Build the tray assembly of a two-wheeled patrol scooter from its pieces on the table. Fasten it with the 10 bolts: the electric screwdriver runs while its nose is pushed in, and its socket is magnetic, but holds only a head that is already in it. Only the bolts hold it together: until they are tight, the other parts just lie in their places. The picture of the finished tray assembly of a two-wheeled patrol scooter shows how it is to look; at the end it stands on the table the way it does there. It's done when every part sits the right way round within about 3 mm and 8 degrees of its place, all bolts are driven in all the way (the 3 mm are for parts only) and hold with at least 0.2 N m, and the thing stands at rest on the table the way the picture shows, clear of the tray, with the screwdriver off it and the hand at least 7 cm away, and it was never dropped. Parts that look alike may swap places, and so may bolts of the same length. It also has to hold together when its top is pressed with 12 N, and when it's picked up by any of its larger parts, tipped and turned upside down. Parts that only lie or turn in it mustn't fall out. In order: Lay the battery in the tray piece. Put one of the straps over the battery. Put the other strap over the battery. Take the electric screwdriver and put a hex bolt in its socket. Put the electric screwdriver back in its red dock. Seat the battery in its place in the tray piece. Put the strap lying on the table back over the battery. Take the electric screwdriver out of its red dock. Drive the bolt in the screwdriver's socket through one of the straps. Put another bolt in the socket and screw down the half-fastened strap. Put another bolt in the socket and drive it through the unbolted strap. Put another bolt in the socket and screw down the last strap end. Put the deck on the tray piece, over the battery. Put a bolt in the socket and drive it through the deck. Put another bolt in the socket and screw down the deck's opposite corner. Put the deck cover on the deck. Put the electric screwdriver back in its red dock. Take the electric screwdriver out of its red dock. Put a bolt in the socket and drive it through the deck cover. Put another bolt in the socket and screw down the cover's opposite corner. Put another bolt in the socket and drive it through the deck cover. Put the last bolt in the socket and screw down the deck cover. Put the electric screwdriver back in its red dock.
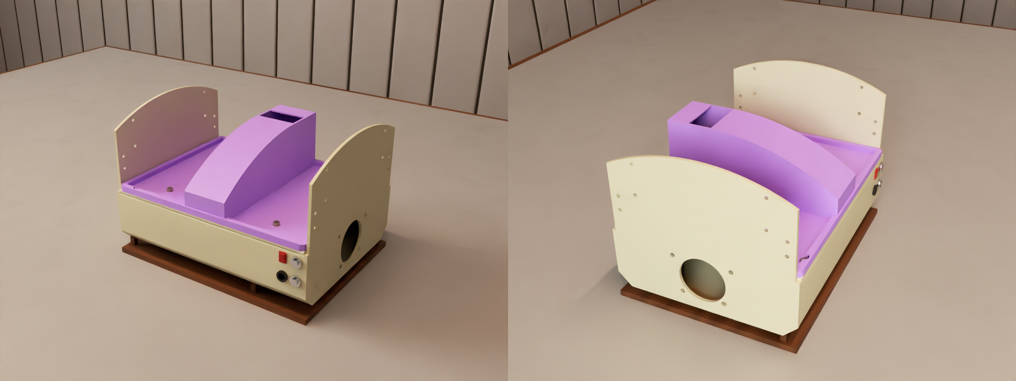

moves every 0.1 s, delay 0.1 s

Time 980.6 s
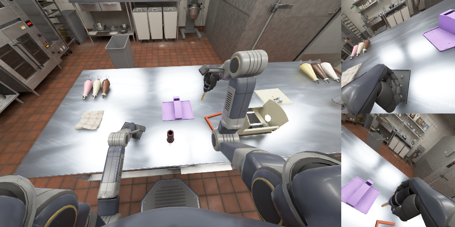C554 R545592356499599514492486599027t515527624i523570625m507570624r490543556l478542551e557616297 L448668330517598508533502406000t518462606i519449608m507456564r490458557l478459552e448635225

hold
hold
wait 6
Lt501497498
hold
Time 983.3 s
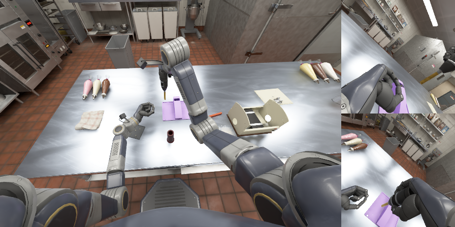C554 R489594362498600502476497597027t515528624i524570625m506570624r490543556l478542551e533604304 L480636362596493527527501404000t518462606i519450608m507456564r490458557l478459552e449636246

R481499502 L520487513504500485500
L510487505502500493500
R500498498 L503490500
hold
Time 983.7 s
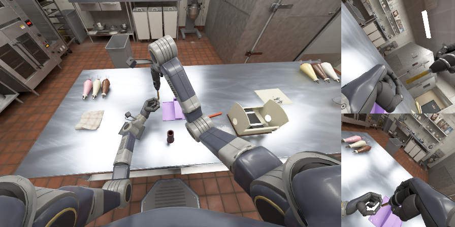C554 R483595363498600502475498597027t515528624i524570625m506570624r490543556l478542551e530603304 L485631366594478526527501404000t518462606i519450608m507456564r490458557l478459552e450635250

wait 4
Rt504529489
hold
hold
hold
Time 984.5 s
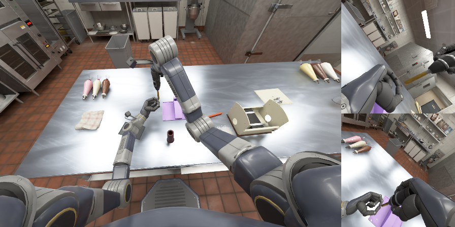C554 R483595363498600502475498597027t516528624i524570625m506570624r490543556l478542551e530603304 L485631366594479526527501404000t518462606i519450608m507456564r490458557l478459552e450635250

hold
hold
hold
hold
hold
hold
Lt500496498
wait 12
L500498499
L498496499501500500500
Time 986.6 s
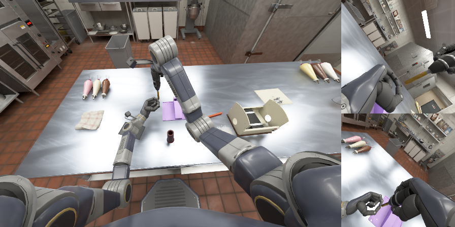C554 R483595363498600502475498597027t516528624i524570625m506570624r490543556l478542551e530603304 L485631366594479526527501404000t518462606i519449608m507456564r490458557l478459552e450635250

L497495499502500500500
Ri497483495 L498495499
L500495499
L501495499
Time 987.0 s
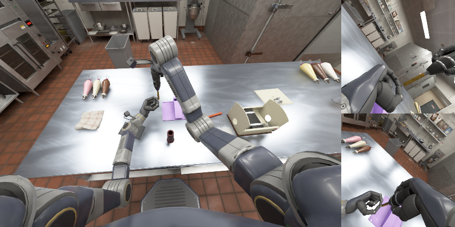C554 R483595363498600502475498597027t516528624i523570625m506570624r490543556l478542551e530603304 L484629366594478526527502404000t518462606i519449608m507456564r490458557l478459552e450635250

L501495500
L501495499
L500494499
L500495499
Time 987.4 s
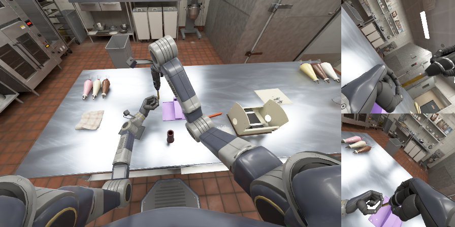C554 R483594363498600502475497597027t516528624i523570625m506569624r490543556l478542551e530603304 L484627366594478526527502404000t518462606i519449608m507456564r490458557l478459552e450635250

L501494499
Rt504529488 L501494499
L501495499
hold
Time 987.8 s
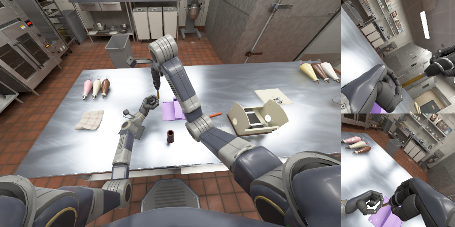C554 R483594363498600502475497597027t516528624i523570625m506569624r490543556l478542551e530602304 L484626366594478526527502404000t517462606i519449608m507456564r490458557l478459552e450635250

L500498499
Rt503529489 L500501499
Rm501488495 L500504498
L500505498
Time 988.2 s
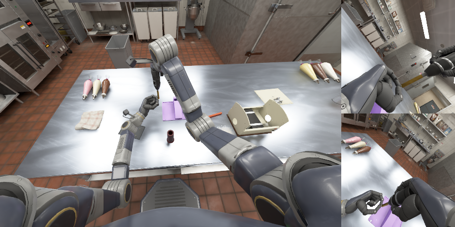C554 R483594363498600502475497597027t516528624i523570625m506569624r490543556l478542551e530602304 L484627366594478526527502404000t517462606i519449608m507456564r490458557l478459552e450635250

L500504499
hold
hold
L501501499
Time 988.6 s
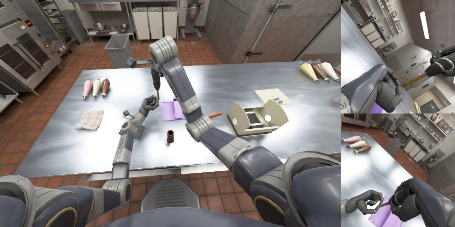C554 R484595363498600502475498597027t516528624i523570625m507570624r490543556l478542551e530603304 L483628366594478526527503404000t518462606i519449608m507456564r490458557l478459552e450635250

Rt502529489
hold
hold
Ri498484496
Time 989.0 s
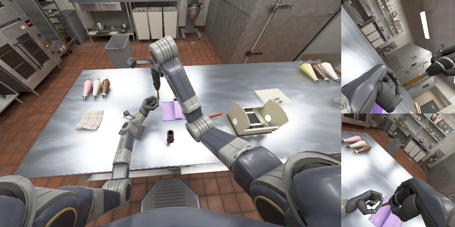C554 R483595363498600502475498597027t516528624i523570625m507570624r490543556l478542551e530603304 L484628366594478526527502404000t518462606i519449608m507456564r490458557l478459552e450635250

hold
hold
Ri498483495
Lt501495497i501504497m500500501
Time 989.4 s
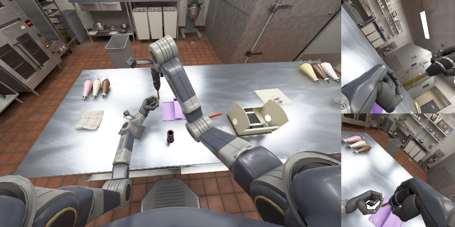C554 R483595363498600502475498597027t515528624i523570625m507570624r490543556l478542551e530603304 L484628366594478526527502404000t518462606i519449608m507456564r490458557l478459552e450635250

Rt504529489 Lt502491495i502508495
Lt502487492i503512492
Lm500500499r500499499l500499499
Lt502486491i503513491
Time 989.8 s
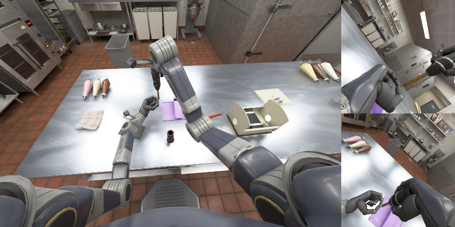C554 R483595363498600502475498597027t516528624i524570625m507570624r490543556l478542551e530603304 L484629366594478526527502404000t518462606i519449608m507456565r490458557l478459552e450635250

Lm500499498
hold
Lr500500499
hold
Ll500500499
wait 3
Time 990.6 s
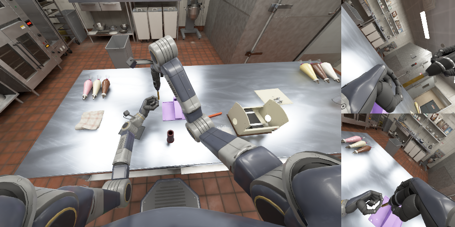C554 R483595363498600502475498597027t516528624i524570625m507570624r490543556l478542551e530603304 L484629366594478526527502404000t518462606i519450608m507455563r490457556l478458551e450635250

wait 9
Rt505529488 L501499498
L502499497
L502498498
Rt503529489 L502496499
L501495499
